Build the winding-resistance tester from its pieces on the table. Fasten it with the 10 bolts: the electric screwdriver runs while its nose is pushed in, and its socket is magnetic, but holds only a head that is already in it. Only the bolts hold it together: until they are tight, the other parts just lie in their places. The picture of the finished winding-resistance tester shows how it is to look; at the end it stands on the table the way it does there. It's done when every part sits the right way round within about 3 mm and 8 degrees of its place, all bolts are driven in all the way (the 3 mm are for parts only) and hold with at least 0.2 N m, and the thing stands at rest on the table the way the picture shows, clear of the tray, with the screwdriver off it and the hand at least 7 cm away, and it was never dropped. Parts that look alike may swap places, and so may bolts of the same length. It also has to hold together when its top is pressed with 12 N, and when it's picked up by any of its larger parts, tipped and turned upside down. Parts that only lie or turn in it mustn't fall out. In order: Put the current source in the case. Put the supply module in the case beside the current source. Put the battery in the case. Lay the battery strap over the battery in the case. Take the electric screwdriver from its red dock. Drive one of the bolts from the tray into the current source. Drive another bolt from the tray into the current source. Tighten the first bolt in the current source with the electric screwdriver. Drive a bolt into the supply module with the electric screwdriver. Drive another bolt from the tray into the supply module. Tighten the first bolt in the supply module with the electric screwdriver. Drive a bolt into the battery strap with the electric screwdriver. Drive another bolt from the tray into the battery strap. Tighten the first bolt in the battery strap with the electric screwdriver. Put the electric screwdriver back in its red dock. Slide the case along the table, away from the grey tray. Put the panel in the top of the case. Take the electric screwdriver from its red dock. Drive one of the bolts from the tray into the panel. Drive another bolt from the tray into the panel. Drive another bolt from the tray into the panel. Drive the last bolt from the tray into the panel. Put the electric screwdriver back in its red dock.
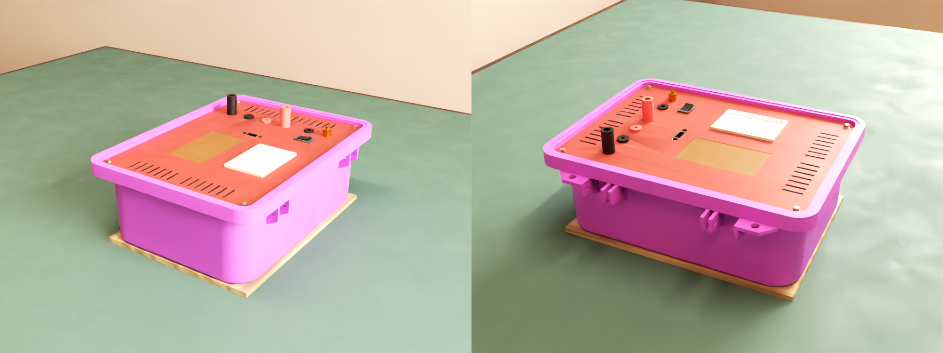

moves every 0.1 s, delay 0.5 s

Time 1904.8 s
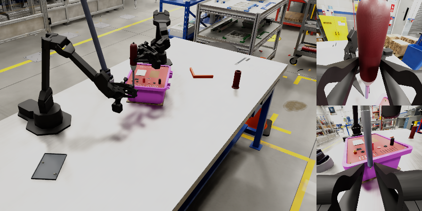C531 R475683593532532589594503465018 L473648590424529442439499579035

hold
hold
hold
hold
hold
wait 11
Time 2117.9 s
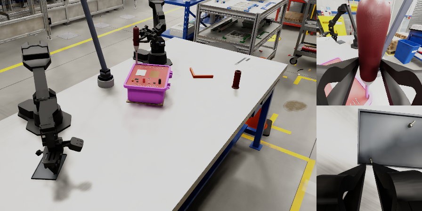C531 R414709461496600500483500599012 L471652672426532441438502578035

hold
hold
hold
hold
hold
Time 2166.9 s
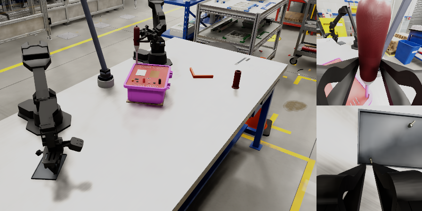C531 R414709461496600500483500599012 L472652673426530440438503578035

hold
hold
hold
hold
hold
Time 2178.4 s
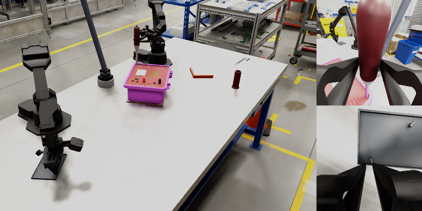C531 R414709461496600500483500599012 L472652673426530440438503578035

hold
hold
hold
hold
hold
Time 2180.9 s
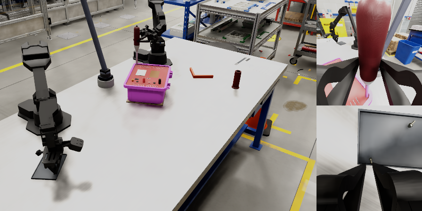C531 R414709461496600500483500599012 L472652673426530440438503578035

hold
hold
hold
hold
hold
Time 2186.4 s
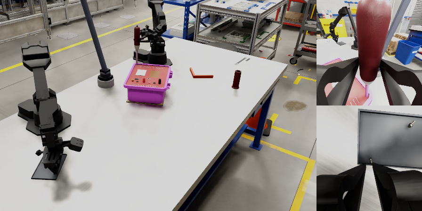C531 R414709461496600500483500599012 L472652674426529440438503578035

hold
hold
hold
hold
hold
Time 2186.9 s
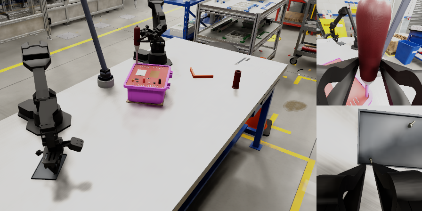C531 R414709461496600500483500599012 L472652674426529440438503578035

hold
hold
hold
hold
hold
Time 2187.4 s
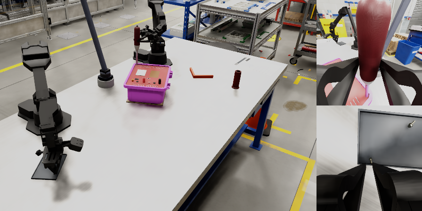C531 R414709461496600500483500599012 L472652674426529440438503578035

hold
hold
hold
hold
hold
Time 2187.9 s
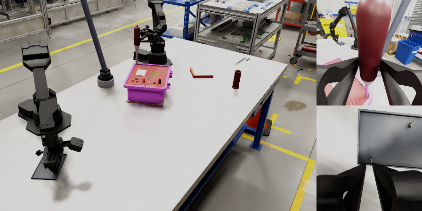C531 R414709461496600500483500599012 L472652674426529440438503578035

hold
hold
hold
hold
hold
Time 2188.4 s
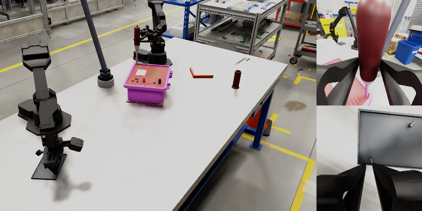C531 R414709461496600500483500599012 L472652674426529440438503578035

hold
hold
hold
hold
hold
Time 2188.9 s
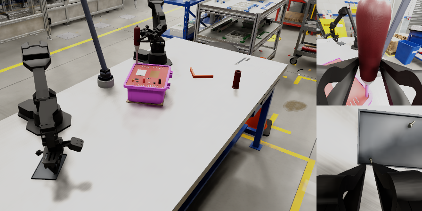C531 R414709461496600500483500599012 L472652674426529440438503578035

hold
hold
hold
hold
hold
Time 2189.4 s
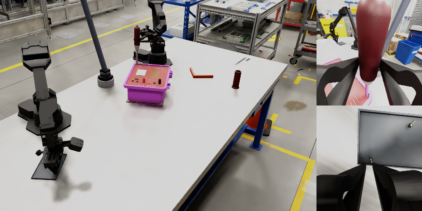C531 R414709461496600500483500599012 L472652674426529440438503578035

hold
hold
hold
hold
hold
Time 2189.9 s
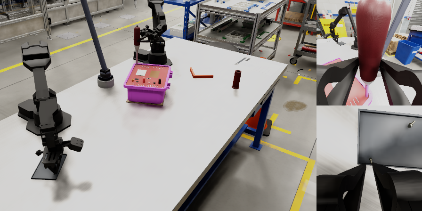C531 R414709461496600500483500599012 L472652674426529440438503578035

hold
hold
hold
hold
hold
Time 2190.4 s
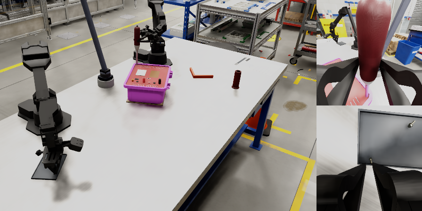C531 R414709461496600500483500599012 L472652674426529440438503578035

hold
hold
hold
hold
hold
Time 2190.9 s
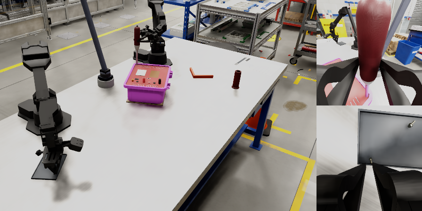C531 R414709461496600500483500599012 L472652674426529440438503578035

hold
hold
hold
hold
hold
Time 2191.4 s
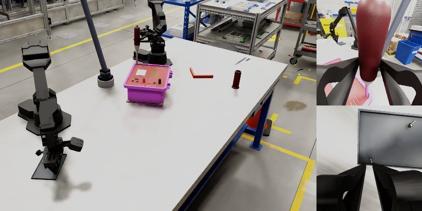C531 R414709461496600500483500599012 L472652674426529440438503578035

hold
hold
hold
hold
hold
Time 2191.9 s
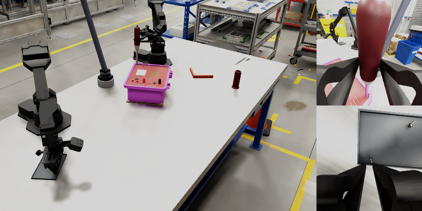C531 R414709461496600500483500599012 L472652674426529440438503578035

hold
hold
hold
hold
hold
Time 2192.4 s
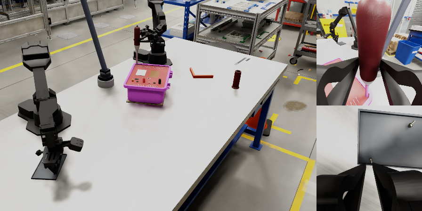C531 R414709461496600500483500599012 L472652674426529440438503578035

hold
hold
hold
hold
hold
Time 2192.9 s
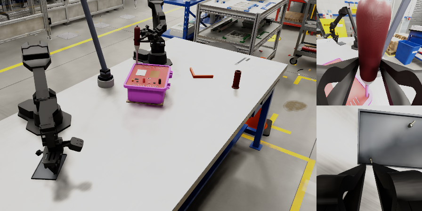C531 R414709461496600500483500599012 L472652674426529440438503578035

hold
hold
hold
hold
hold
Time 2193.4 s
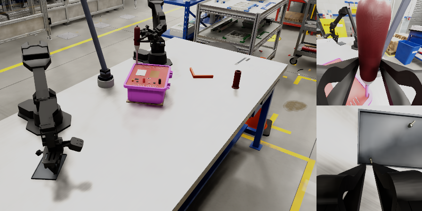C531 R414709461496600500483500599012 L472652674426529440438503578035

hold
hold
hold
hold
hold
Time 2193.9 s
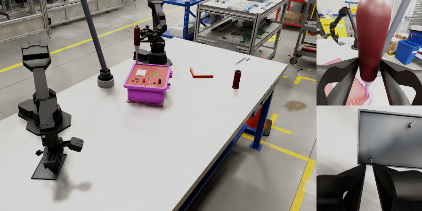C531 R414709461496600500483500599012 L472652674426529440438503578035

hold
hold
hold
hold
hold
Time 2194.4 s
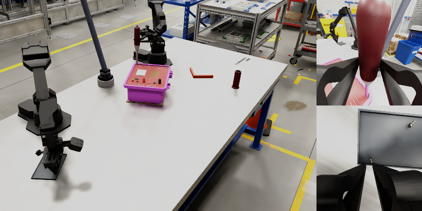C531 R414709461496600500483500599012 L472652674426529440438503578035

hold
hold
hold
hold
hold
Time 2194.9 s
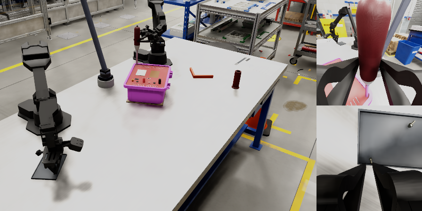C531 R414709461496600500483500599012 L472652674426529440438503578035

hold
hold
hold
hold
hold
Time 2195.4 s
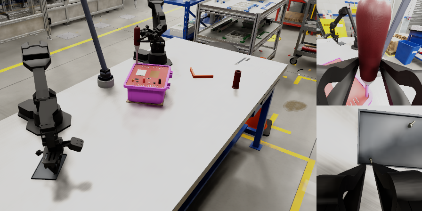C531 R414709461496600500483500599012 L472652674426529440438503578035

hold
hold
hold
hold
hold
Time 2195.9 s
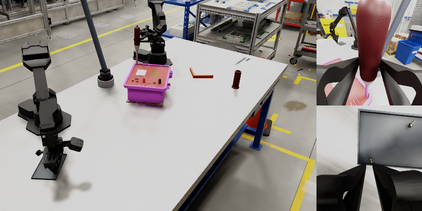C531 R414709461496600500483500599012 L472652674426529440438503578035

hold
hold
hold
hold
hold
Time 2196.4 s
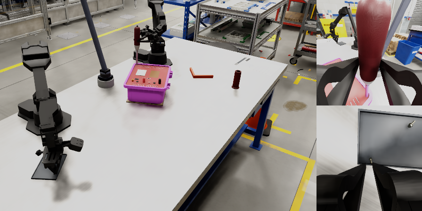C531 R414709461496600500483500599012 L472652674426529440438503578035

hold
hold
hold
hold
hold
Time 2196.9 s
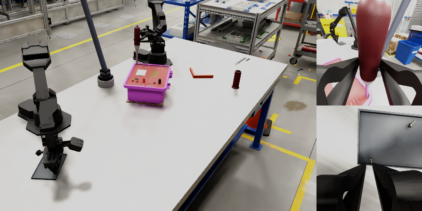C531 R414709461496600500483500599012 L472652674426529440438503578035

hold
hold
hold
hold
hold
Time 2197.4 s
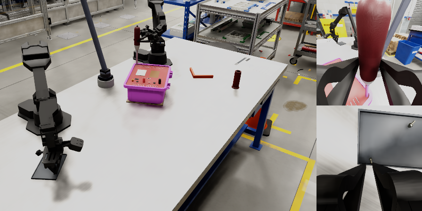C531 R414709461496600500483500599012 L472652674426529440438503578035

hold
hold
hold
hold
hold
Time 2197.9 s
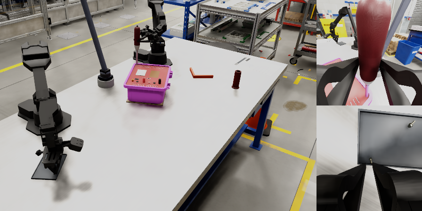C531 R414709461496600500483500599012 L472652674426529440438503578035

hold
hold
hold
hold
hold
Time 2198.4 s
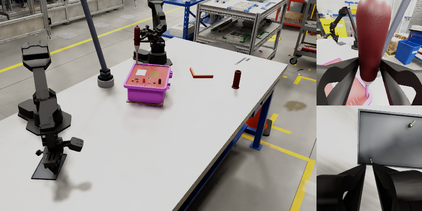C531 R414709461496600500483500599012 L472652674426529440438503578035

hold
hold
hold
hold
hold
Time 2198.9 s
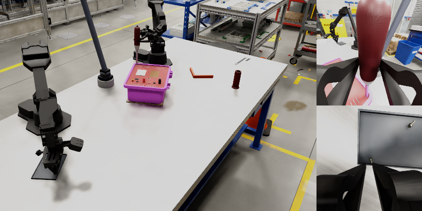C531 R414709461496600500483500599012 L472652674426529440438503578035

hold
hold
hold
hold
hold
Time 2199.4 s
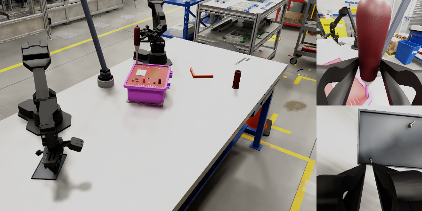C531 R414709461496600500483500599012 L472652674426529440438503578035

hold
hold
hold
hold
hold
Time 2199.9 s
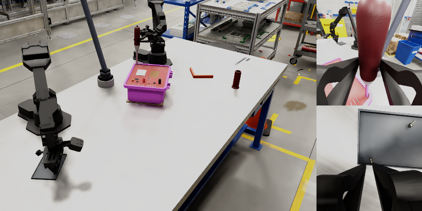C531 R414709461496600500483500599012 L472652674426529440438503578035

hold
hold
hold
hold
hold
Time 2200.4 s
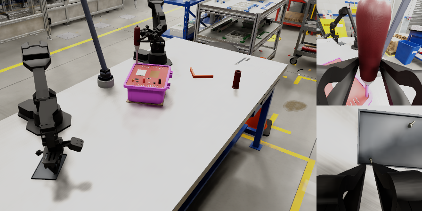C531 R414709461496600500483500599012 L472652674426529440438503578035

hold
hold
hold
hold
hold
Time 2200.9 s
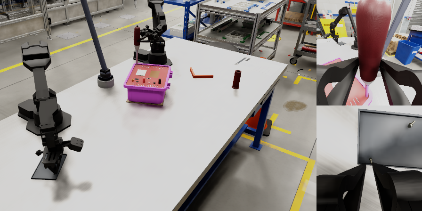C531 R414709461496600500483500599012 L472652674426529440438503578035

hold
hold
hold
hold
hold
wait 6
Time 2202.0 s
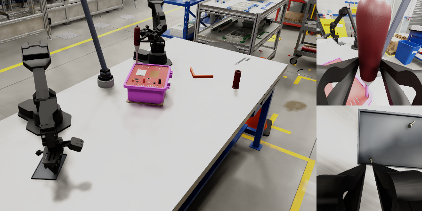C531 R414709461496600500483500599012 L472652674426529440438503578035

hold
hold
hold
hold
hold
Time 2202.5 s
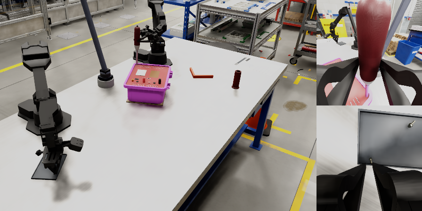C531 R414709461496600500483500599012 L472652674426529440438503578035

hold
hold
hold
hold
hold
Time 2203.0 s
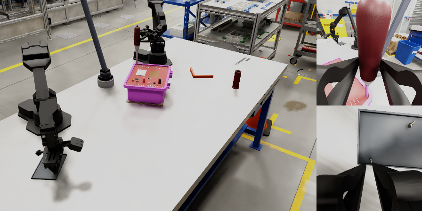C531 R414709461496600500483500599012 L472652674426529440438503578035

hold
hold
hold
hold
hold
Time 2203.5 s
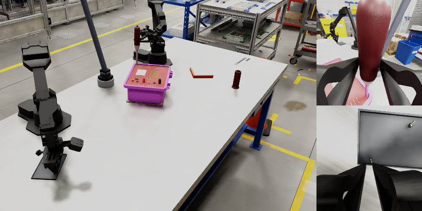C531 R414709461496600500483500599012 L473652674426529440438503578035

hold
hold
hold
hold
hold
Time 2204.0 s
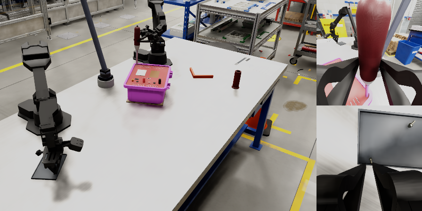C531 R414709461496600500483500599012 L473652674426529440438503578035

hold
hold
hold
hold
hold
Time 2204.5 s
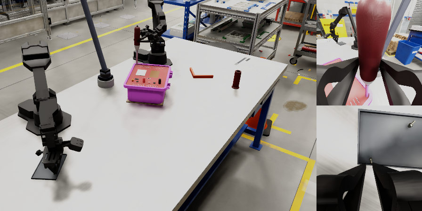C531 R414709461496600500483500599012 L473652674426529440438503578035

hold
hold
hold
hold
hold
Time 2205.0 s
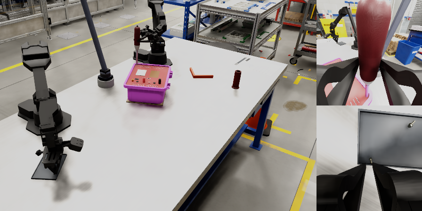C531 R414709461496600500483500599012 L473652674426529440438503578035

hold
hold
hold
hold
hold
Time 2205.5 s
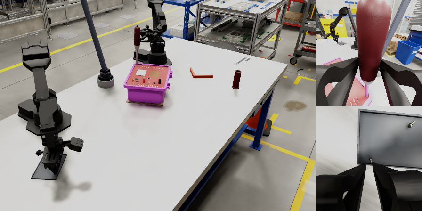C531 R414709461496600500483500599012 L473652674426529440438503578035

hold
hold
hold
hold
hold
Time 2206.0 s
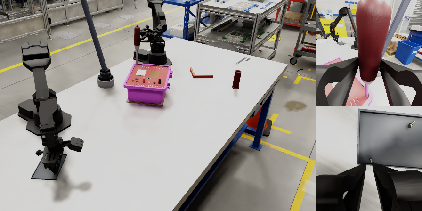C531 R414709461496600500483500599012 L473652674426529440438503578035

hold
hold
hold
hold
hold
